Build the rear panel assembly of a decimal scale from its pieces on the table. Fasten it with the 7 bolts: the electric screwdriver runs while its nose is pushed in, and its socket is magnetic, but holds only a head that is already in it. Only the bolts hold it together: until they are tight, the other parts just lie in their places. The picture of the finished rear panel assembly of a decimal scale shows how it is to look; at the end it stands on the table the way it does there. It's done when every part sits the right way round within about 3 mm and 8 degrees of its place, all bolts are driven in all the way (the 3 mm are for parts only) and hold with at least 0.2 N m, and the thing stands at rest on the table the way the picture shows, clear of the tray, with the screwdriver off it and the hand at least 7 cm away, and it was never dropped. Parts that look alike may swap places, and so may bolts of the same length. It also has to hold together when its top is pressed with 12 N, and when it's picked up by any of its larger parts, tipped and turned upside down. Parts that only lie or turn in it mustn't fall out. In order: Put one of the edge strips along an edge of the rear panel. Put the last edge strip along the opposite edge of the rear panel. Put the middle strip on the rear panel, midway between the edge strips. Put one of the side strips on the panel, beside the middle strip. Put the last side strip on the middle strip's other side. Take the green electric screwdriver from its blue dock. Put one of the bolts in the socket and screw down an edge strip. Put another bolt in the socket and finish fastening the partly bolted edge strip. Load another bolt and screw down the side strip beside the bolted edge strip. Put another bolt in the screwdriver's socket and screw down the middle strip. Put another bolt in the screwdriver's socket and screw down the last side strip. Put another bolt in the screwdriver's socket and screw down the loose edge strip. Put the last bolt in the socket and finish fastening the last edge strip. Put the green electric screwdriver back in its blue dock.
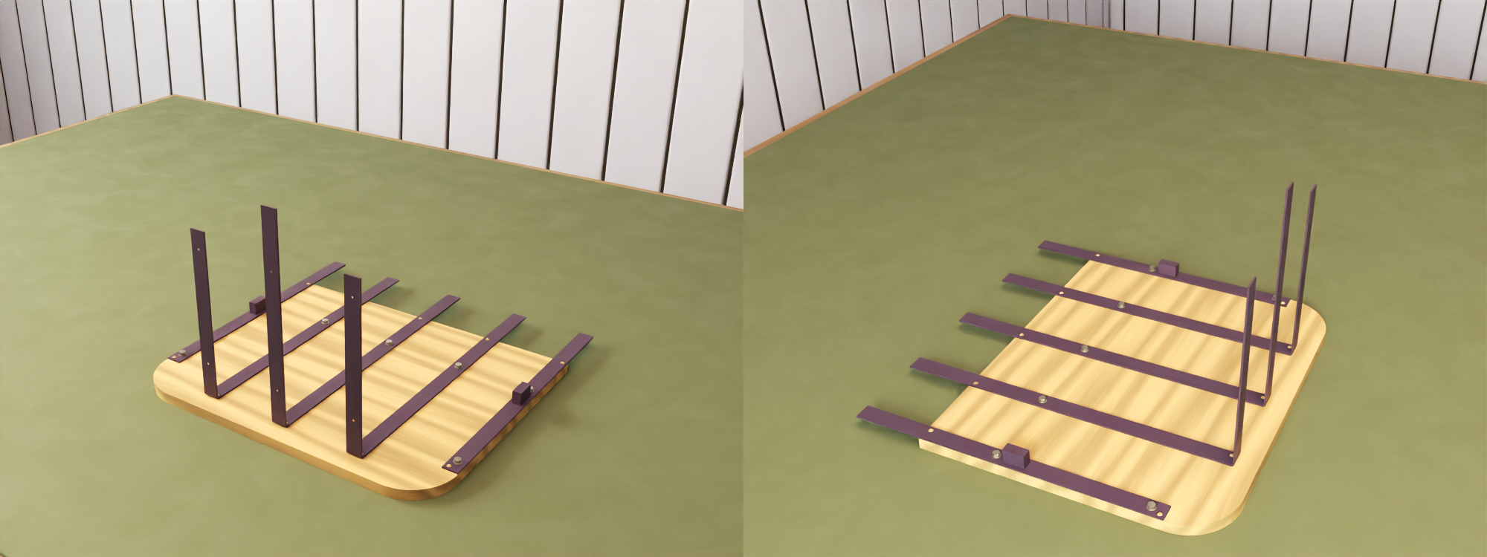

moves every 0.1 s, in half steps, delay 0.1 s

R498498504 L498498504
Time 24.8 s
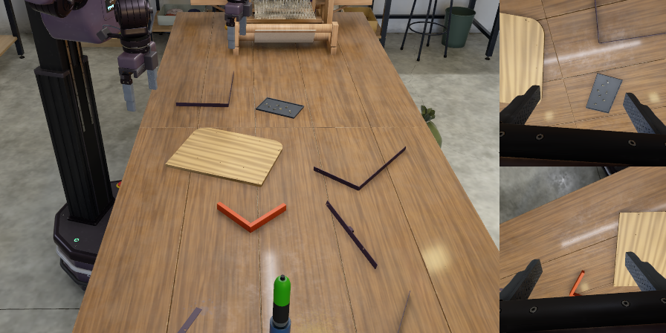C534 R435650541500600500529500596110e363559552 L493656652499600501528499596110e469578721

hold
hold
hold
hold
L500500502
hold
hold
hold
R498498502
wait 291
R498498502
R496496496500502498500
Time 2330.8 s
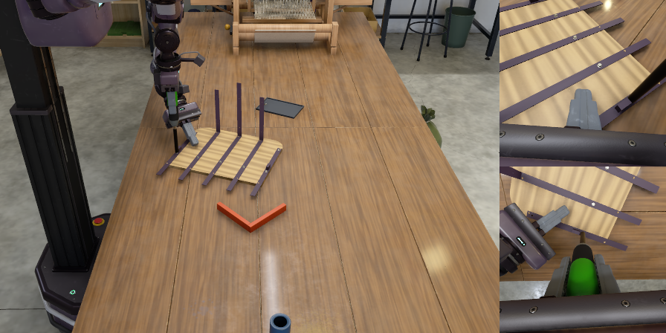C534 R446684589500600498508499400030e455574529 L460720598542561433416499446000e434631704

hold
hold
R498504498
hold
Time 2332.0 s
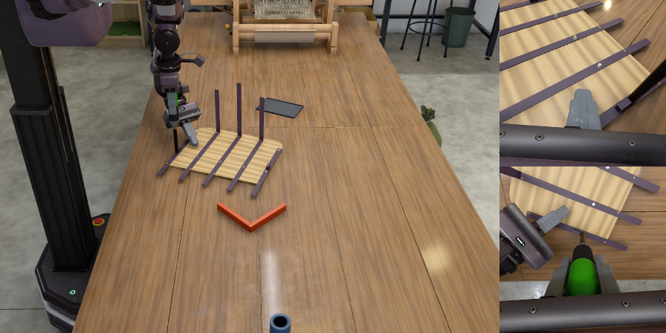C534 R446684589500600499508499400030e455574529 L460720598542561433416499446000e434631704

hold
hold
hold
R498506500
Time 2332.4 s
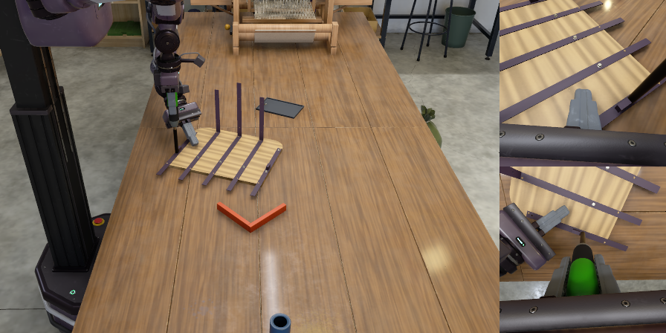C534 R446684589500600499508499400030e455574529 L460720598542561433416499446000e434631704

hold
hold
hold
hold
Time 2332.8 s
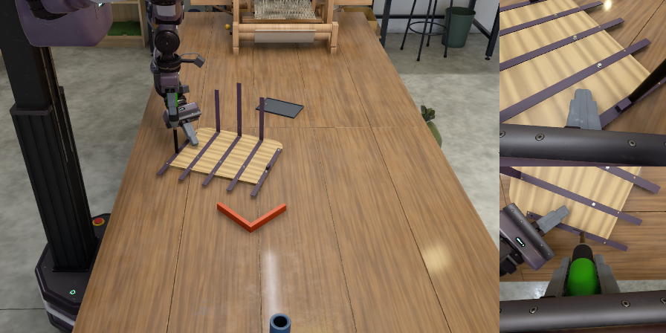C534 R446684589500600499508499400030e455574529 L460720598542561433416499446000e434631704

hold
R498506500
hold
R498504500
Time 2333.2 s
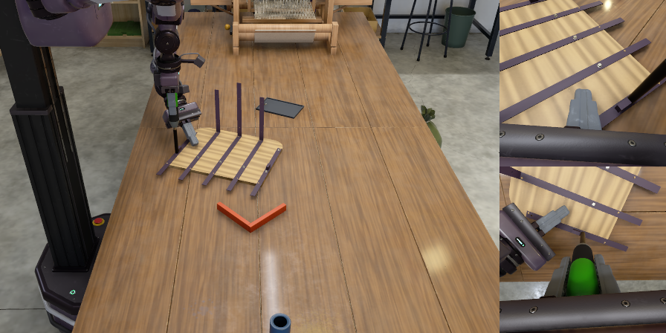C534 R446685589500600499508499400030e455575530 L460720598542561433416499446000e434631704

hold
hold
hold
hold
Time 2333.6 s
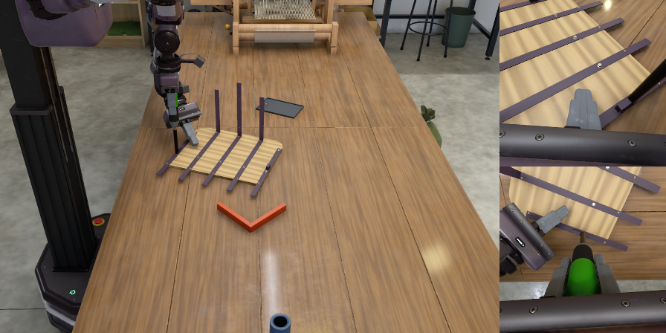C534 R446684589500600499508499400030e455575530 L460720598542561433416499446000e434631704

hold
hold
hold
hold
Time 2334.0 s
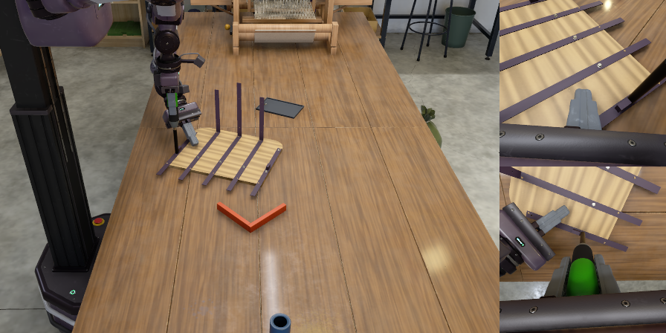C534 R446684589500600499508499400030e455575530 L460720598542561433416499446000e434631704

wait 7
R498502500
R498494500
R498482500
R498468500
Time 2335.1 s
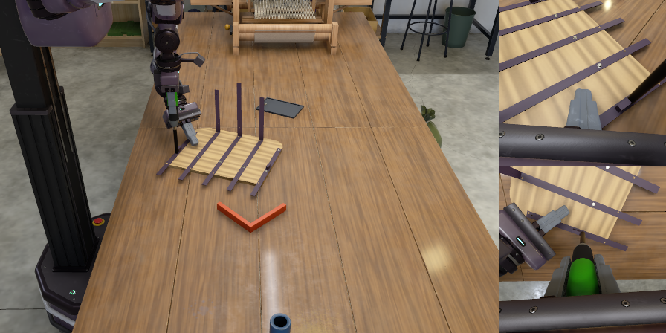C534 R446683589500600499508499400030e455574529 L460720598542561433416499446000e434631704

R498454500
R496454500e489468493
R498454500
R500458502
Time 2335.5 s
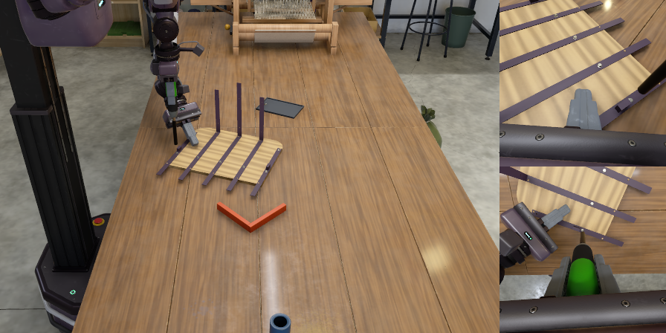C534 R446673589500600499508499400030e452567527 L460720598542561433416499446000e434631704

R498466500
R498480500
hold
R498498500
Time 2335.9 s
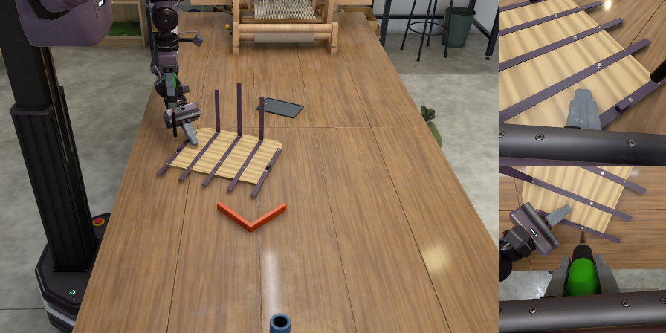C534 R446669589500600499508499400030e451565526 L460720598542561433416499446000e434631704

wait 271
L498496500
R505492493500504498500 L498476500
R512486485502506496500 L500448500500498502500
R516482480503508494500 L504426504503494508500
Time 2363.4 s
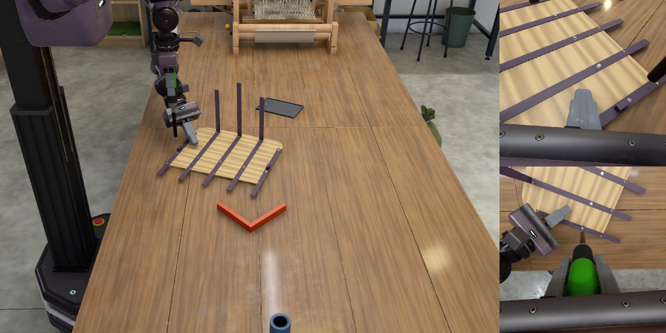C534 R447668588501600499506499400030e450564523 L460716598542561433416499446000e435628707

R519480474501508494500 L505412509504492515514
R524476471501510492500 L507402513506488521507
R528472469503510492500 L510396515505486525500
R530470465503512490500 L512394518507484527500e518432520
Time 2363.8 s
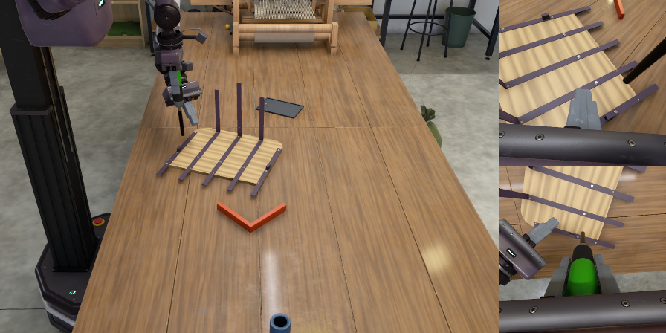C534 R452664582506600501499501400030e444562515 L461696600539569439421491439000e436616715

R533470462503514490500e464486460 L514398522509484527508
R535468460503514490500 L528412539511480527500
R535466462503514490500 L543432559511478529505
R533468462501514490500 L557458577511476527500
